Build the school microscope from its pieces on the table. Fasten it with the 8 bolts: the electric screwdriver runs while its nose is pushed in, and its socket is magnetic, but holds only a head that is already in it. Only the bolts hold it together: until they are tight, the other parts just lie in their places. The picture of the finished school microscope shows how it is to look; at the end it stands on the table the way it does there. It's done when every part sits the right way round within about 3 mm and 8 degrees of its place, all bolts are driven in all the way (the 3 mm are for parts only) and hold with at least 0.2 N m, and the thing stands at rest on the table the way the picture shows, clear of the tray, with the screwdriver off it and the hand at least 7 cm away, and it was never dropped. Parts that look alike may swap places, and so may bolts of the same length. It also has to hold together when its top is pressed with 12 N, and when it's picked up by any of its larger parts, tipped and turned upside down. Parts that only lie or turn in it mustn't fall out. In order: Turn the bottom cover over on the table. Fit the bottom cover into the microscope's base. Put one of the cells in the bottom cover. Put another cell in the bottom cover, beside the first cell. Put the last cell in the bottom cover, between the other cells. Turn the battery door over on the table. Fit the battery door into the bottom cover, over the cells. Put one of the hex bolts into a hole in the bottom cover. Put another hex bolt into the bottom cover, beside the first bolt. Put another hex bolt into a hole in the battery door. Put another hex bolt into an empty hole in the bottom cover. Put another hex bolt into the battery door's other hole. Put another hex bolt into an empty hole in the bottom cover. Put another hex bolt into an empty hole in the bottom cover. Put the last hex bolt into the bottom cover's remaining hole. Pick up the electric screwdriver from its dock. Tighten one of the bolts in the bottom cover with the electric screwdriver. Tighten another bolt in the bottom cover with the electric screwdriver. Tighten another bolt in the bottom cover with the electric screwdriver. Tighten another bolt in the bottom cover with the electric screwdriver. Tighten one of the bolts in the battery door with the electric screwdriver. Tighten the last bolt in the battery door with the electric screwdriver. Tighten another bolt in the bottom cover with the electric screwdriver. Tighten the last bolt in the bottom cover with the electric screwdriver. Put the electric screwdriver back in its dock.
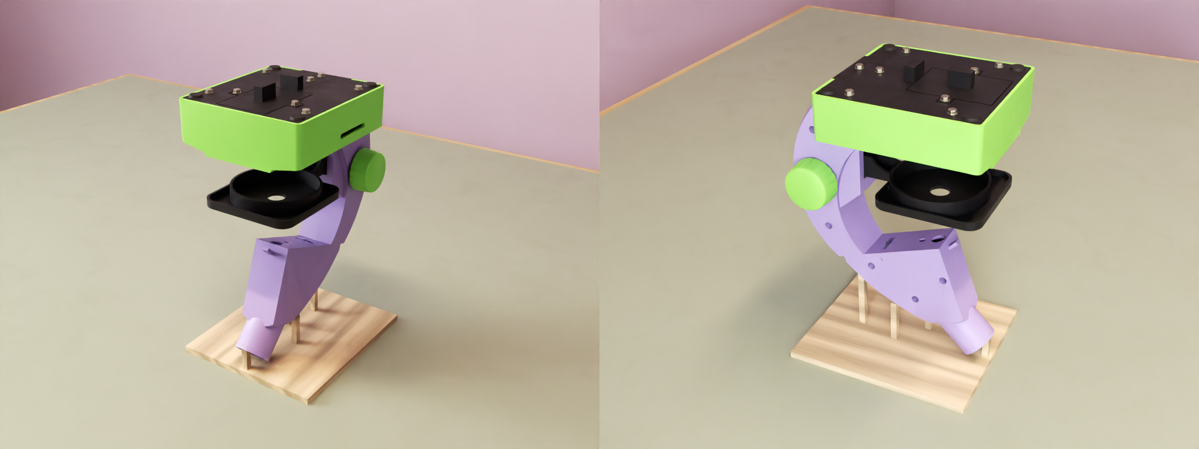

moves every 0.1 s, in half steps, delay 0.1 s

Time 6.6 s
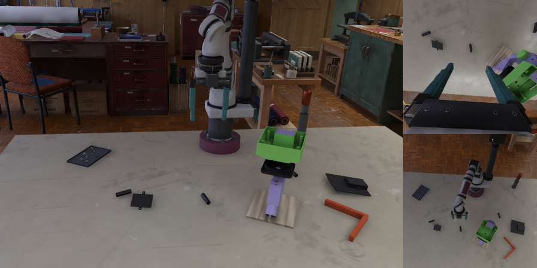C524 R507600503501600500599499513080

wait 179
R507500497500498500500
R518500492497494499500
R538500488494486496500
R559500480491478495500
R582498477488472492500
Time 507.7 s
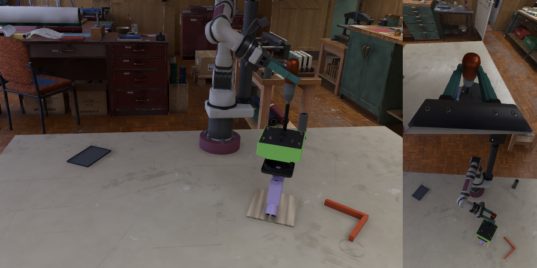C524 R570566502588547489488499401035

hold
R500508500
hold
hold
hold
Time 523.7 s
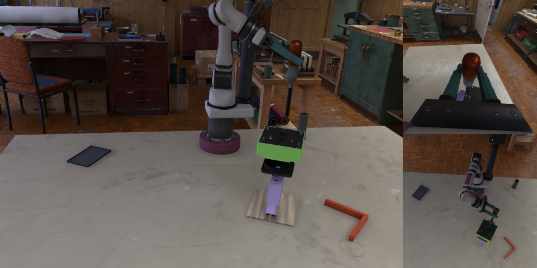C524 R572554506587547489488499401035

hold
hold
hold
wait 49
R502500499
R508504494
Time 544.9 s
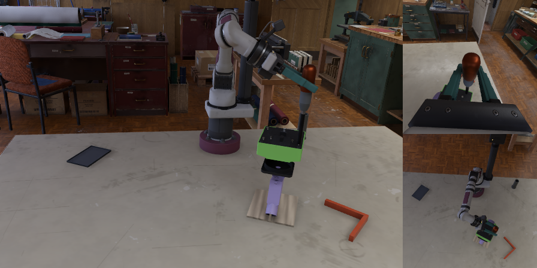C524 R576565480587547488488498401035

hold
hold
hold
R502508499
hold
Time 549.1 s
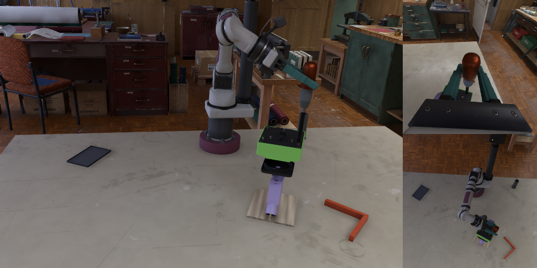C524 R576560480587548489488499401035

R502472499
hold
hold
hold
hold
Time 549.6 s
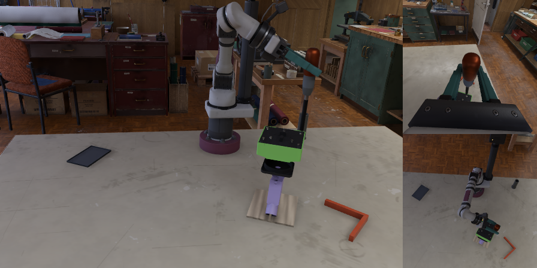C524 R576554480587547489488499401035

hold
hold
hold
hold
hold
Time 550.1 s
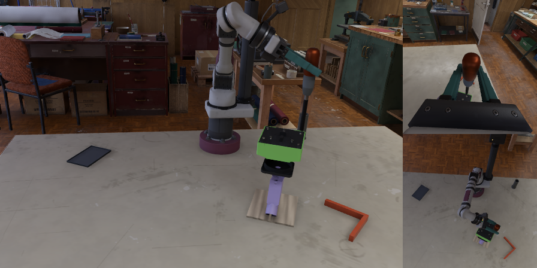C524 R576554480587547489488499401035

hold
hold
hold
hold
hold
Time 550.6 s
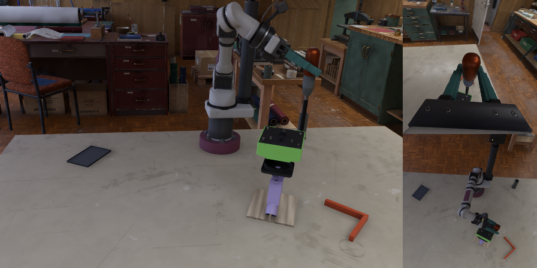C524 R576554480587547489488499401035

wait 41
R500500500
R497506503
R495512509
R492518512
R493520514
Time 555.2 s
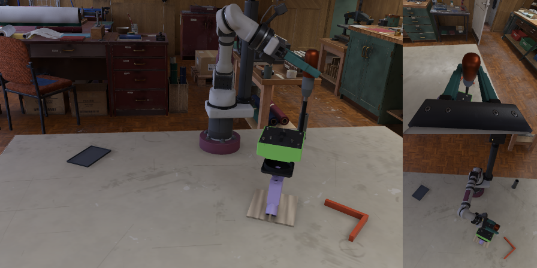C524 R576556481587547488488499401035

R495520513
R496514511
R496508506
R499502503
hold
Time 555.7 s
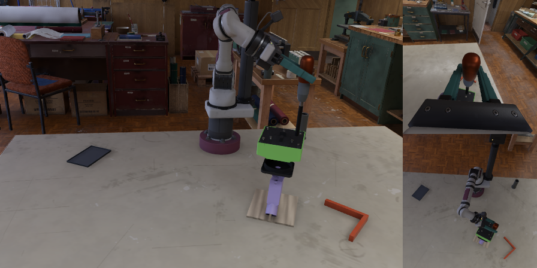C524 R574560484587547489488499401035

hold
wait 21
R498502501
R495504502
R492506501
R490508502
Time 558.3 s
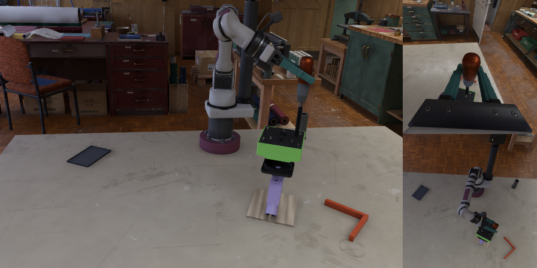C524 R574561484587547489488499401035

R492510501
R493508503
R495508502
R498510501
R500510500
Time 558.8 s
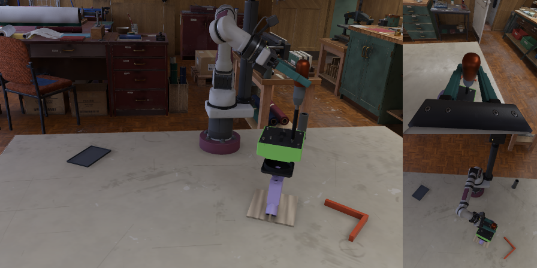C524 R572563484587547489488499401035

R500510500
R500510500
R500510500
hold
R500508500
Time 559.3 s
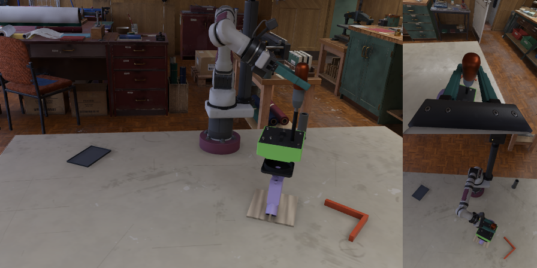C524 R572565484587547489488498401035

hold
hold
hold
hold
hold
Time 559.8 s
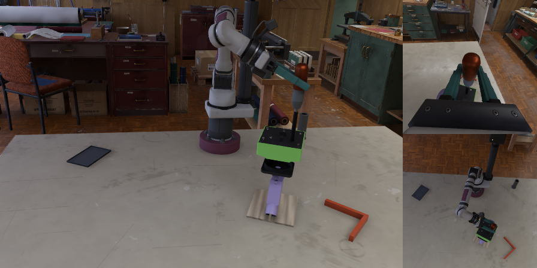C524 R572565484587547489488498401035

hold
R500508500
hold
hold
hold
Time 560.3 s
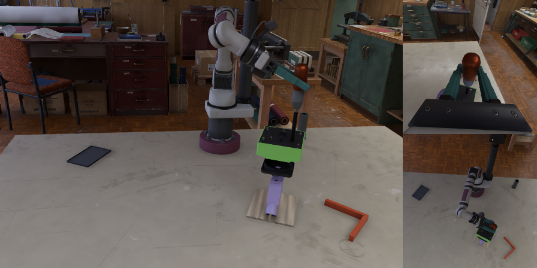C524 R572565484588547488488498401035

hold
hold
hold
hold
R502508499
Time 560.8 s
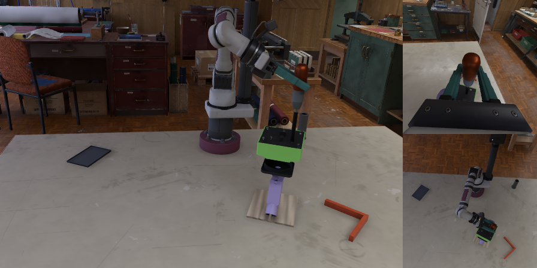C524 R572565484588547489488498401035

hold
hold
hold
hold
hold
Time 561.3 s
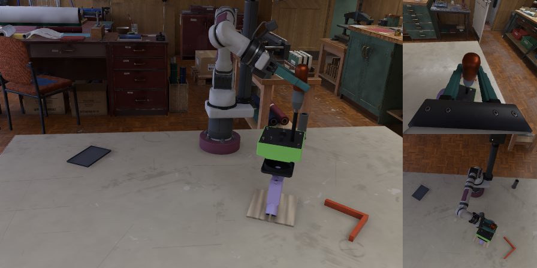C524 R572566484587547489488498401035

R500508500
hold
hold
hold
hold
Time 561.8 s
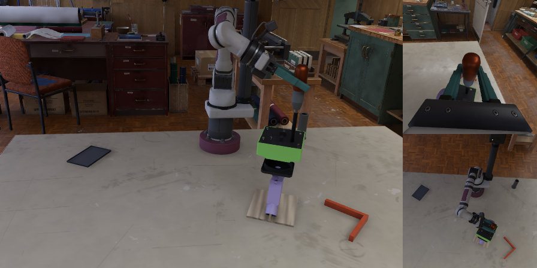C524 R572566484587547488488498401035

hold
hold
hold
R500508500
hold
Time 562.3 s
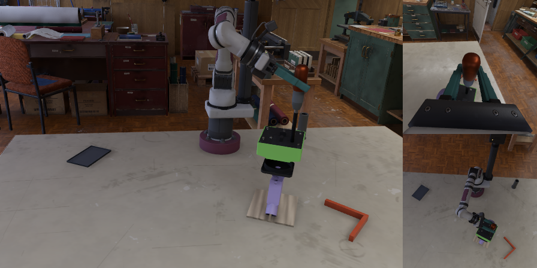C524 R572566484587547489488498401035

hold
hold
hold
hold
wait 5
R502506499
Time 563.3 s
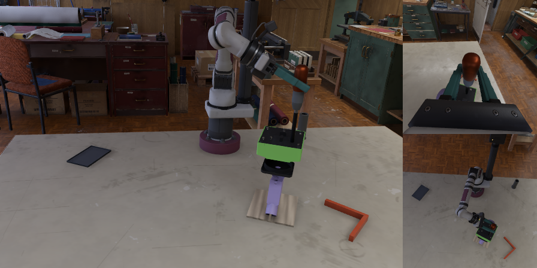C524 R572566484588547488488498401035

R502474499
R499428498
R500424500
R500458500
hold
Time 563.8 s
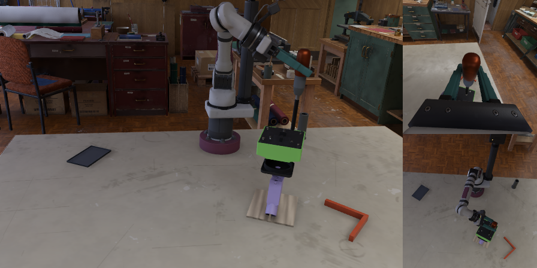C524 R572555484587548489488499401035

hold
hold
hold
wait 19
R496502502
R489504505
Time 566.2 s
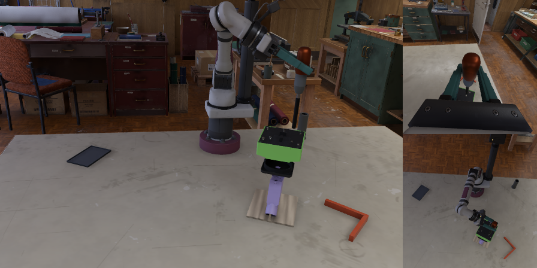C524 R572555484587548489488499401035

R479508507
R470514511
R463518514
R461518515
R466516513
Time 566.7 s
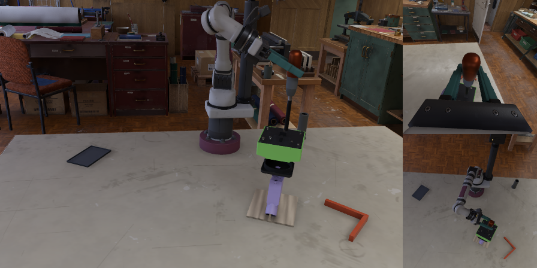C524 R566557486587547488487499401035

R478512510
R487506506
hold
hold
hold
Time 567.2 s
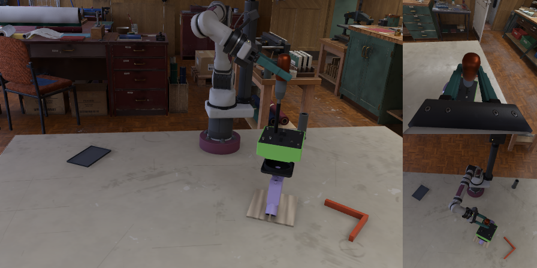C524 R561560489587547489488499401035

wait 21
R498500501
R494504501
R491506500
R489508500
R490506502
R490506502
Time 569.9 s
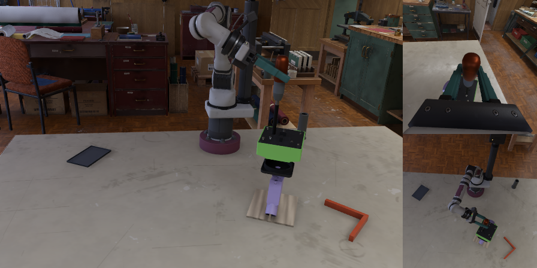C524 R559562489587547489488499401035

R494508501
R498510501
R500510500
R500508500
R500512500
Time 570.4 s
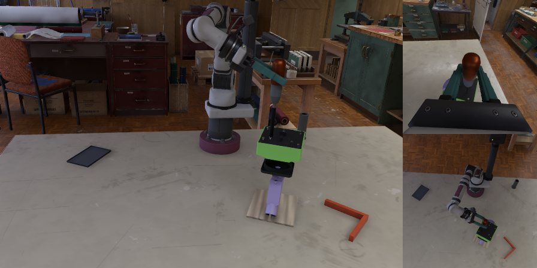C524 R558563489587547489488499401035

R500512500
R500510500
hold
hold
R502508499
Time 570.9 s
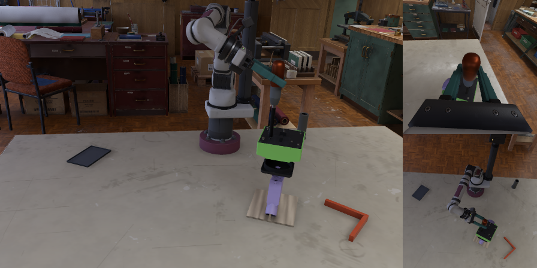C524 R558565489587547488488498401035

hold
hold
hold
hold
hold
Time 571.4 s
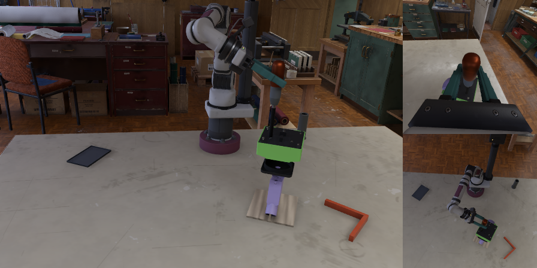C524 R558565489587548488488498401035

R502510499
hold
hold
R500508500
hold
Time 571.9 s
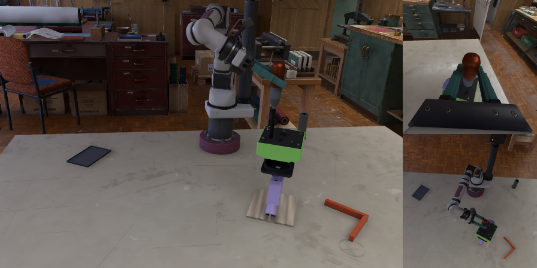C524 R558565489587547489488499401035

hold
hold
hold
R502508499
hold
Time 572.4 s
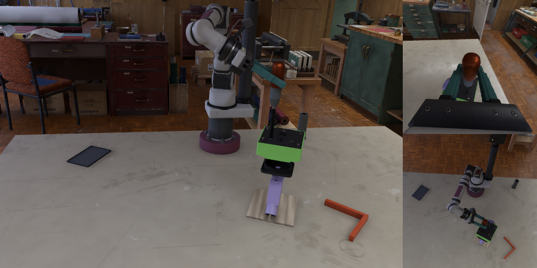C524 R558565489587547489488499401035

hold
hold
hold
R500508500
hold
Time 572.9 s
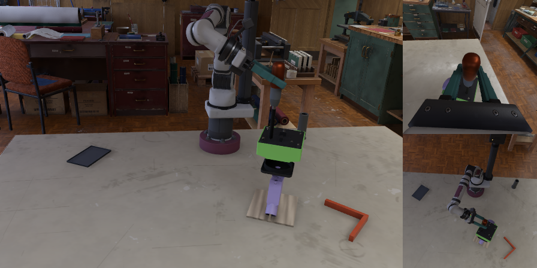C524 R558565489587547489488499401035

hold
R502508499
hold
hold
hold
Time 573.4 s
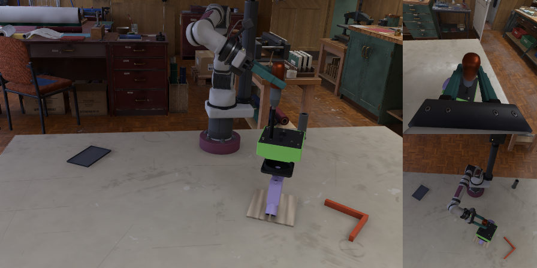C524 R558566489587547489488499401035

hold
hold
R500508500
hold
hold
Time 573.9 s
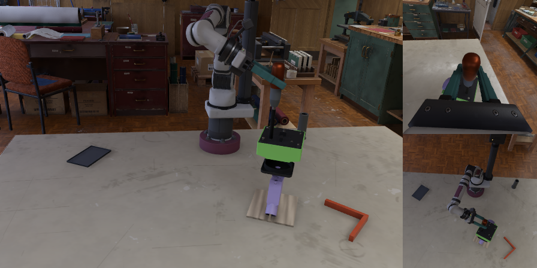C524 R558566489587547489488498401035

R502508499
hold
hold
hold
hold
